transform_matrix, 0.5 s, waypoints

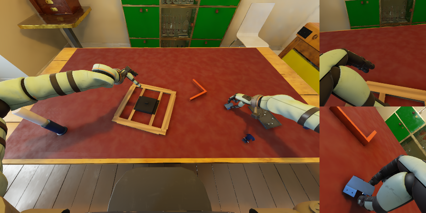R 519 -418 26, 16 7 -98, 87 46 17, 9, tips 14 24 104, 13 54 105, 5 38 53. L 597 116 146, 19 -61 -77, -94 -33 3, 80, tips 13 8 104, 18 -83 106, 3 -86 106. Base. Head 0 46. Camera 169 -1 539, 55 0 -84, 0 -100 0
right matrix: -0.465 0.871 0.159 0.519 0.885 0.460 0.072 -0.418 -0.011 0.174 -0.985 0.026; gripper: 0.009; thumb: 0.014 0.024 0.104; index: 0.013 0.054 0.105; middle: 0.005 0.038 0.053
left matrix: 0.268 -0.945 0.188 0.597 -0.724 -0.327 -0.608 0.116 0.636 0.027 -0.771 0.146; gripper: 0.080; thumb: 0.013 0.008 0.104; index: 0.018 -0.083 0.106; middle: 0.003 -0.086 0.106
base: 0.000 0.000 0.000
head: -0.002 0.802

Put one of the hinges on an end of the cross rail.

right matrix: -0.472 0.874 0.117 0.514 0.881 0.461 0.110 -0.401 0.042 0.155 -0.987 0.080; gripper: 0.000; thumb: 0.014 0.036 0.101; index: 0.015 0.042 0.101; middle: 0.005 0.037 0.053
left matrix: 0.156 -0.956 0.246 0.580 -0.735 -0.279 -0.618 0.099 0.660 -0.084 -0.747 0.171; gripper: 0.039; thumb: 0.013 -0.016 0.104; index: 0.018 -0.065 0.105; middle: 0.003 -0.064 0.105
base: 0.000 0.000 0.001
head: -0.004 0.802
